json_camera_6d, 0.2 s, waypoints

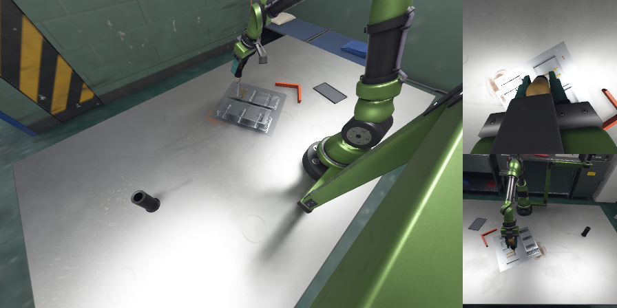R 27 -378 677, -29 24 93, 66 -65 38, 37. Camera 531, 0 -52 -85
{"arm": {"position": [0.027, -0.378, 0.677], "rotation": [-0.688, -0.725, -0.033, 0.663, -0.647, 0.377], "gripper": 0.037}}

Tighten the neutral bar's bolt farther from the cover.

{"arm": {"position": [0.027, -0.380, 0.673], "rotation": [-0.689, -0.724, -0.030, 0.663, -0.646, 0.378], "gripper": 0.027}}
